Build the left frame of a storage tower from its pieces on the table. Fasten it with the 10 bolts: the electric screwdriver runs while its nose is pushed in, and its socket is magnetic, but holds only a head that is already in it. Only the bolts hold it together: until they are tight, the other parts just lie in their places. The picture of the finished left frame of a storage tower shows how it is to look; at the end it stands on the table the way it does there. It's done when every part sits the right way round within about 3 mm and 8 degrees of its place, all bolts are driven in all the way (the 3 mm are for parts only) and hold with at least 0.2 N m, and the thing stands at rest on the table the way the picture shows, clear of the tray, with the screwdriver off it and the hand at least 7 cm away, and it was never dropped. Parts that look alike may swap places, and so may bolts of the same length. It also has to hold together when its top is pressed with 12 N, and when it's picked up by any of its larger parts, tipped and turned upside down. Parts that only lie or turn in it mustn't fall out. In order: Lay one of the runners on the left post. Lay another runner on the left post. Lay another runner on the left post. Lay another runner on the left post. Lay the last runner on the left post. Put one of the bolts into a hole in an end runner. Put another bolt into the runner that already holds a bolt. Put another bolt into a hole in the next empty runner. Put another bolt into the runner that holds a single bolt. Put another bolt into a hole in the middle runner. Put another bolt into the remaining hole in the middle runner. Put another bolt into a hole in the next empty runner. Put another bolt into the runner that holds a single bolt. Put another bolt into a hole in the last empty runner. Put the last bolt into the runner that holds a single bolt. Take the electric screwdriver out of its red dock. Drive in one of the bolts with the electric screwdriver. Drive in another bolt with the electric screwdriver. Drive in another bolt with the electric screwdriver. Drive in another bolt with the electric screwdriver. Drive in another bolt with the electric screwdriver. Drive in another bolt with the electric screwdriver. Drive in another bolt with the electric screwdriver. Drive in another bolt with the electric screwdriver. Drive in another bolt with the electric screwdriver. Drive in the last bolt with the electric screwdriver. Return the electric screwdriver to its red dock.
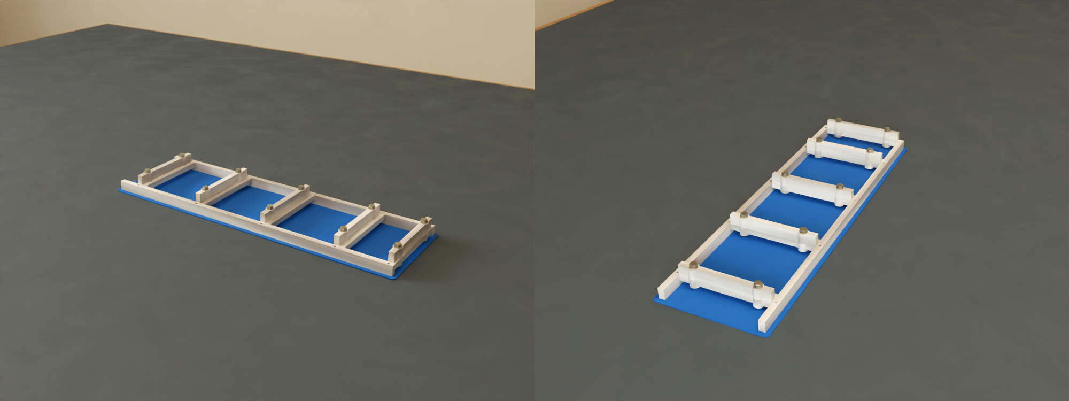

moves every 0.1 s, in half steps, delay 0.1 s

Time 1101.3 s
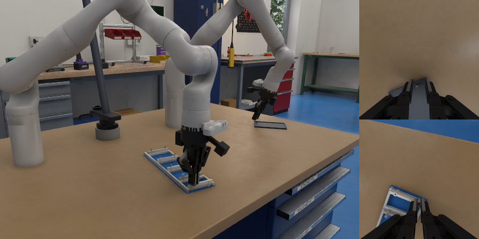C515 R513593434499600502439501421006e464473482 L598593608473594519556499583025e572456579

L506510500
L504508498
L499508499
L500508500
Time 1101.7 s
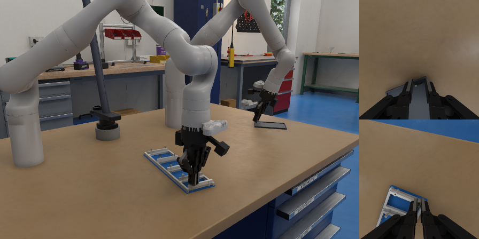C515 R513593434499600502439501421006e464473482 L599595608472594519556499583025e574458579

L499510499
L500508500
L500500500
hold
hold
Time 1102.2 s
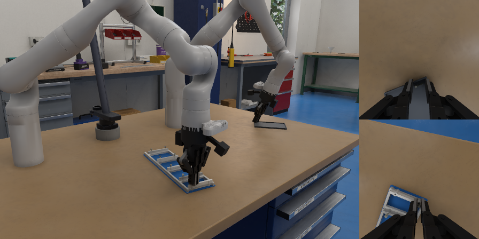C515 R513593434499600502439501421006e464473482 L599596608473594519556499583025e574459579

L500500500
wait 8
L500498500
L500492500
L500486500
L496486502
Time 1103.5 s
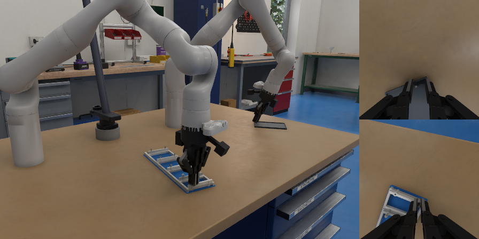C515 R513593434499600502439501421006e464473482 L599595608472594519556499583025e574458579

L492488500
hold
hold
hold
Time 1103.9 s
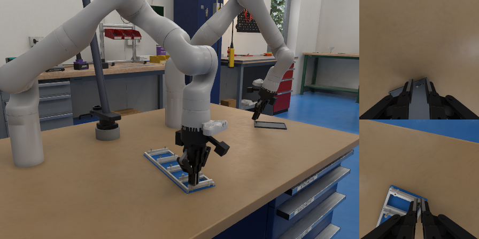C515 R513593434499600502439501421006e464473482 L598592608473594519556499583025e572456580

hold
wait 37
L500502500
L503504500500498500500
L503506500
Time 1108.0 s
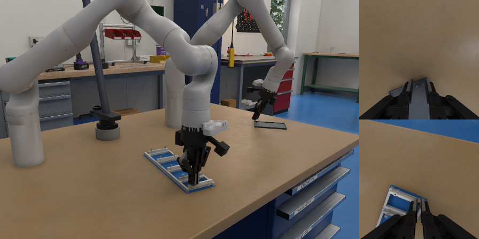C515 R513593434499600502439501421006e464473482 L598593608473594519556499583025e572456579

L506508500
L504510498
L503510497500498500500
L501508499
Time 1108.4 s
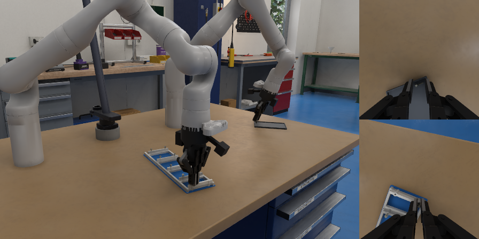C515 R513593434499600502439501421006e464473482 L599594608472594519555499584025e573458579

L500508500
L500508500
L499510501
L500500500
